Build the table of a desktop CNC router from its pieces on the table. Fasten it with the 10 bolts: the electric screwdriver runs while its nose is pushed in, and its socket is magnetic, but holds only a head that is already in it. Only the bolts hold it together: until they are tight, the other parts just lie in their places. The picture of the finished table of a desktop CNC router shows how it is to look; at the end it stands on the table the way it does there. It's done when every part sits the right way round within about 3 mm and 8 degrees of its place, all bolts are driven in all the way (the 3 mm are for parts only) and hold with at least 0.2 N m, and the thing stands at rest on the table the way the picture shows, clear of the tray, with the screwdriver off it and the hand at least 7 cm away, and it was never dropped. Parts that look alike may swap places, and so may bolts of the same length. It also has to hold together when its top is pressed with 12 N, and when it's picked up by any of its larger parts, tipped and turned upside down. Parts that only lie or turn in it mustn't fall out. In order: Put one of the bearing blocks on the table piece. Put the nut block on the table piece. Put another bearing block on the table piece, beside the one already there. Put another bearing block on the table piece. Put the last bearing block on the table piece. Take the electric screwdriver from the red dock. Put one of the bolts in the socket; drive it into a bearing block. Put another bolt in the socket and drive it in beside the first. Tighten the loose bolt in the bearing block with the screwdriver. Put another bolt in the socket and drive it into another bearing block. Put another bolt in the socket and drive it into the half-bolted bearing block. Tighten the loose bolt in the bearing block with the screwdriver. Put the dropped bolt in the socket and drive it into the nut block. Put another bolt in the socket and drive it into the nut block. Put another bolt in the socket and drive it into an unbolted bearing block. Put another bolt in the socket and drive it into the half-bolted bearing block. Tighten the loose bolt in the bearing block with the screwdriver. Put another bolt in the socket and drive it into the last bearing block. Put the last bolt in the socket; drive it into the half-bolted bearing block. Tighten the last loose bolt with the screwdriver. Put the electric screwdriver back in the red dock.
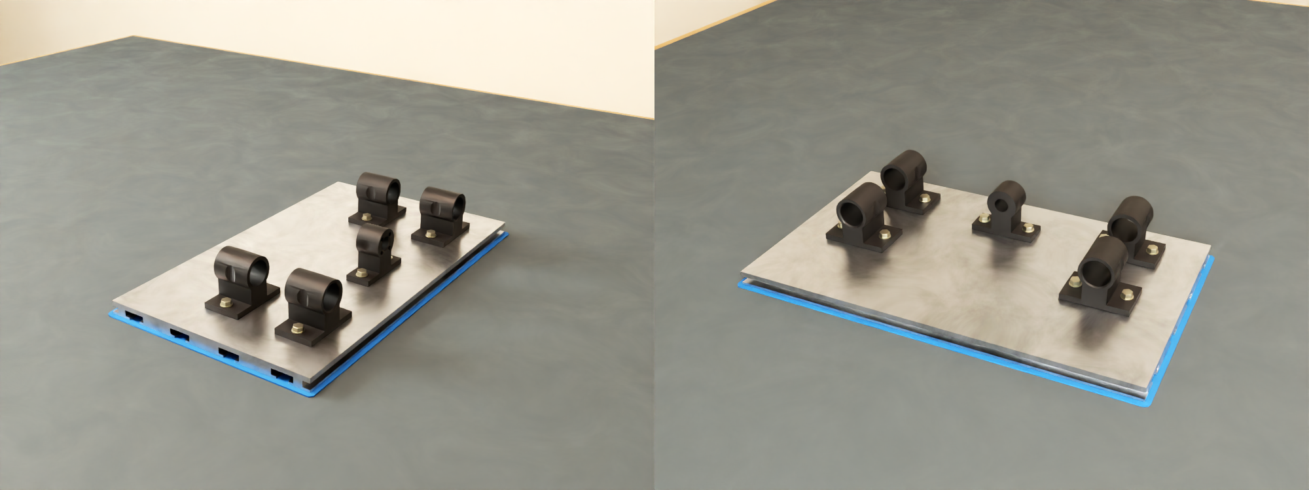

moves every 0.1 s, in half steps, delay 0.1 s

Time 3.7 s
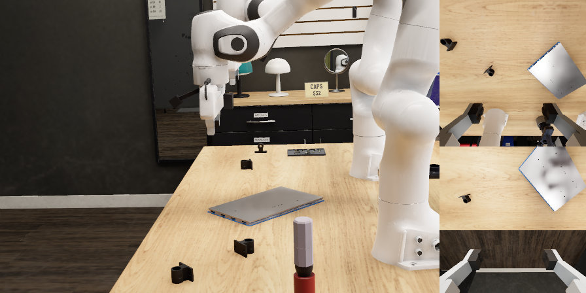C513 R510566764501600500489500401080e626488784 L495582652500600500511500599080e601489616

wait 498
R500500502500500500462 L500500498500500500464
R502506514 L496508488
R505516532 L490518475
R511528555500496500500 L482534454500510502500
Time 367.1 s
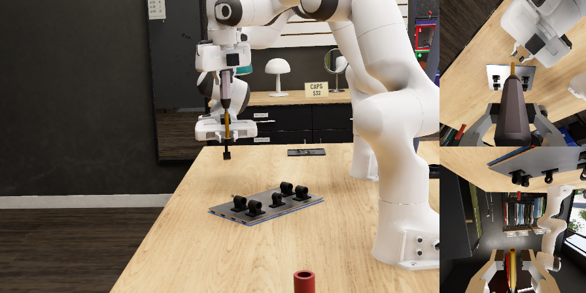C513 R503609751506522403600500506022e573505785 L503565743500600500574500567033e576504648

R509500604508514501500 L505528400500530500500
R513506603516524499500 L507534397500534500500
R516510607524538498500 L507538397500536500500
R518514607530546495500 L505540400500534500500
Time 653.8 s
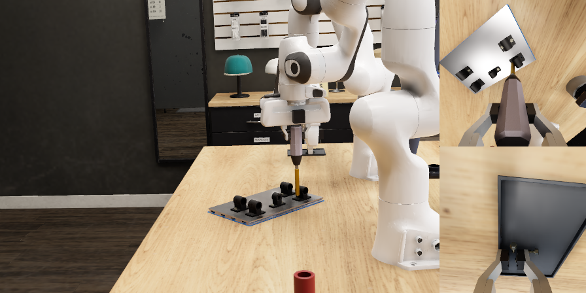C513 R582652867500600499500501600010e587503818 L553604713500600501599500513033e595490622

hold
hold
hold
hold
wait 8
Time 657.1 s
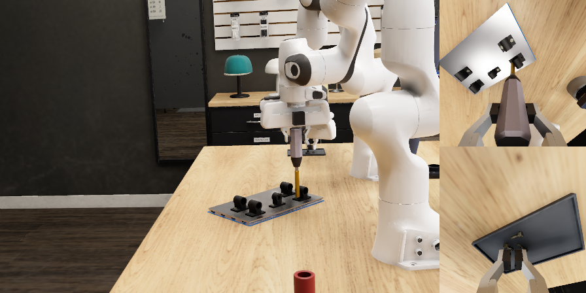C513 R584648871500600499412500548005e596500820 L553605713500600501599500513033e595490623

R503500506500442500500
R503500506500444500500
R503500506500446500500
R501500506500450500500
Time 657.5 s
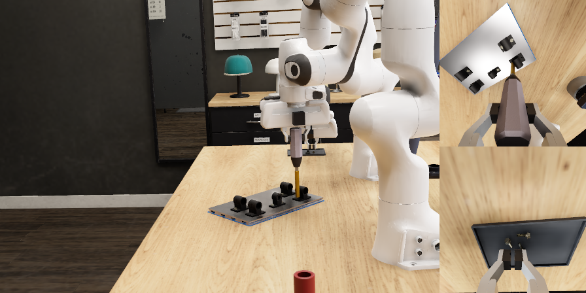C513 R584648872500600499401501511005e598500822 L553605713500600501599500513033e595490623

R503500506500460502500
R503500506500472502500
R503500504500484500500
hold
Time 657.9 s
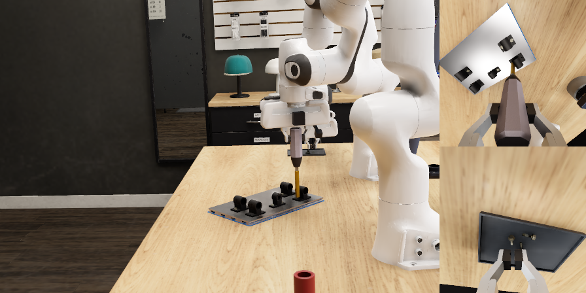C513 R585648873500600499401500483005e600500823 L553605713500600501599500513033e595490623

hold
hold
hold
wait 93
R501500504
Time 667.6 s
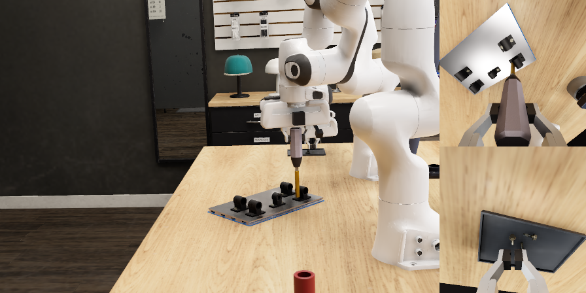C513 R585649873500600499401500483005e600500823 L553605713500600501599500513033e595490623

R506500509500498500500
R509502515
R509506517
R507508515
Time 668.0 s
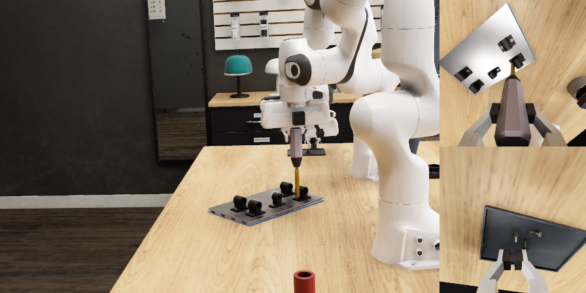C513 R586649875500600499402500482005e600501825 L553605713500600501599500513033e595490623

R503510508
R502512502
R500512498
R498508500
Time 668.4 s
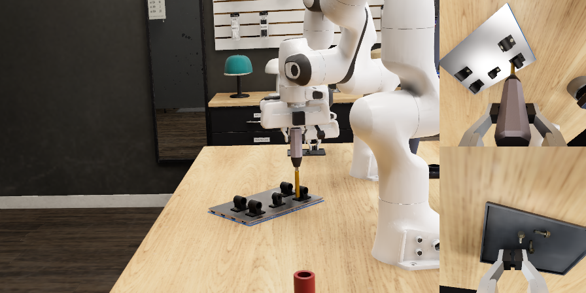C513 R587651876500600499402500482005e600503828 L553605713500600501599500513033e595490623

R498504500
R496502501
R490500500
R486500500
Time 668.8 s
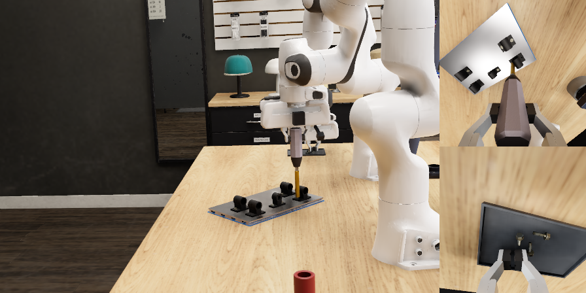C513 R586652876500600499402500482005e599503828 L553605713500600501599500513033e595490623

R484500501
R484500501
R484500501
R484500501
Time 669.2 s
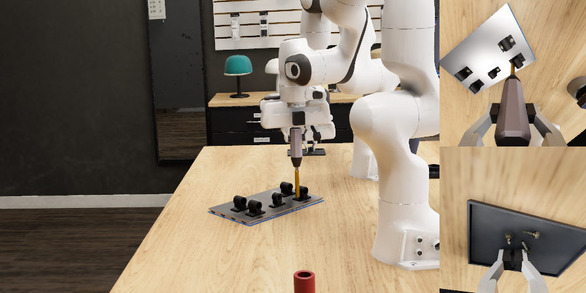C513 R582652877500600499402500482005e597504828 L553605713500600501599500513033e595490623

R484500499
R486500500
R488500500
R492500499
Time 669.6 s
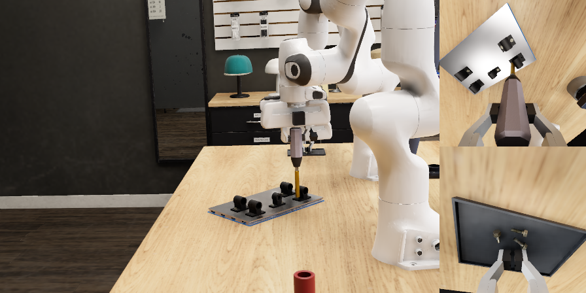C513 R579652877500600499402500482005e596504827 L553605713500600501599500513033e595490623

R494500499
R498498500
R502494500
R508488497
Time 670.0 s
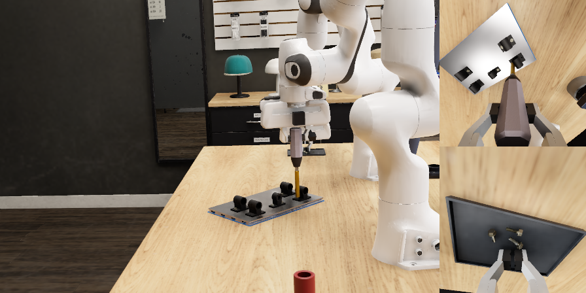C513 R579652876500600499402500482005e596504827 L553605713500600501599500513033e595490623

R511484492
R516484487500500500507
R524490484
R524494486
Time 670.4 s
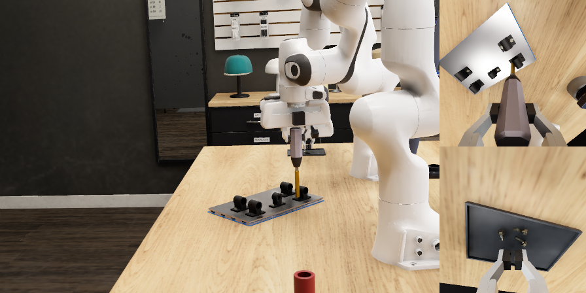C513 R582649874500600500402500482010e599501823 L553605713500600501599500513033e595490623

R520498486
R513500492
hold
hold
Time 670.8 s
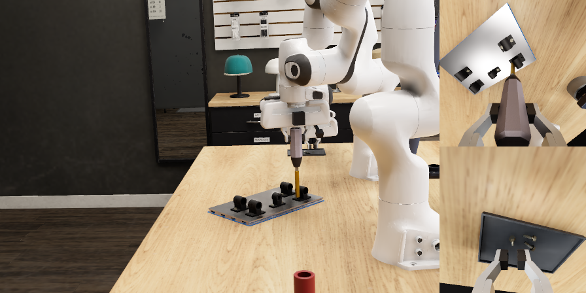C513 R585648872500600499402500482012e600500823 L553605713500600501599500513033e595490623

hold
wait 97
R500500502500504500500
R500502510500524500500
R501504516500540500500
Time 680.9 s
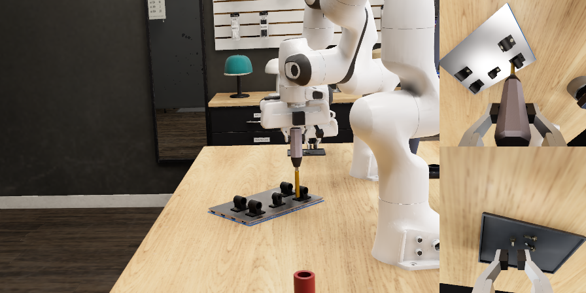C513 R585648873500600499401500485012e600501823 L553605713500600501599500513033e595490623

R502506512500530500500
R501508506
R500510500
R500510500
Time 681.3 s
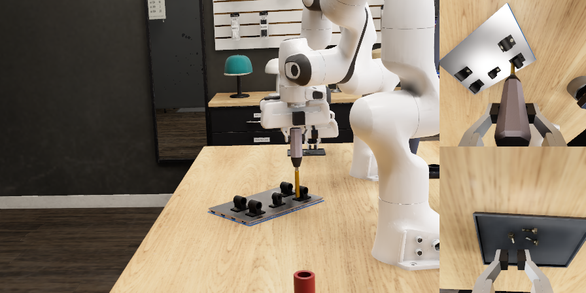C513 R585650875500600499400500503012e598502825 L553605713500600501599500513033e595490623

R500508500
R500506500
R500506500
R500504500
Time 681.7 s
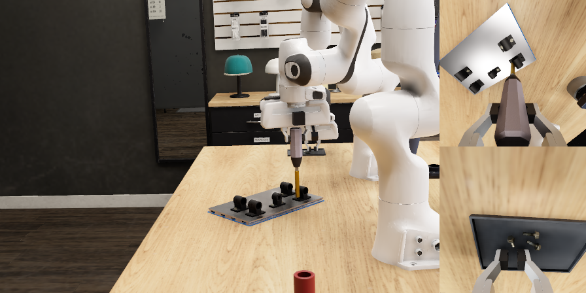C513 R585651875500600499400500502012e598503826 L553605713500600501599500513033e595490623

R501502496
R501500492
R500500488
R500500490
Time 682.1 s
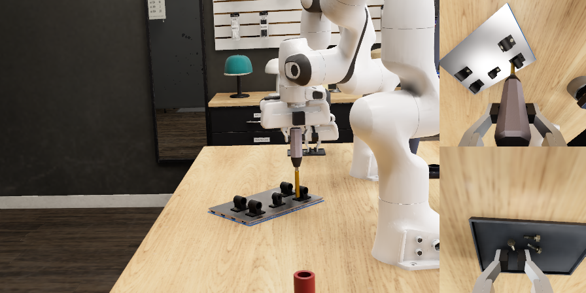C513 R585652874500600499400500502012e598503826 L553605713500600501599500513033e595490623

hold
R500502500
hold
hold
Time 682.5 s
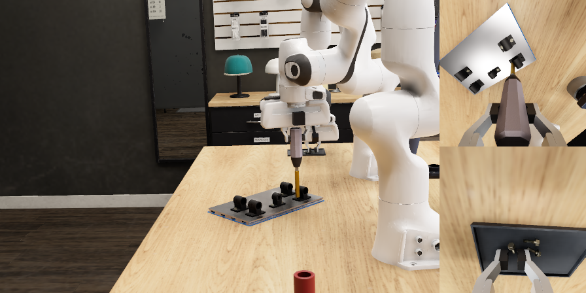C513 R585652873500600499400500502012e598503827 L553605713500600501599500513033e595490623

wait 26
R500500500500500500488 L500504500
L500506500
L500508500
L500510500
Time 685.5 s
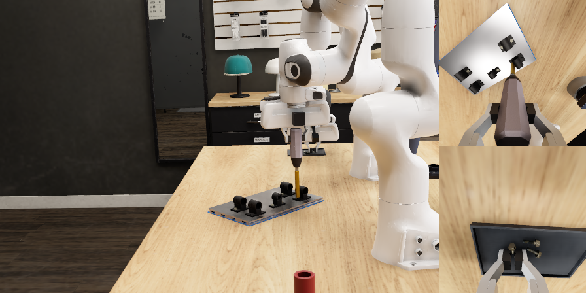C513 R585652873500600499400500502003e598503827 L553605713500600501599500513033e595490623

hold
L500508500
R500492500
R500474500
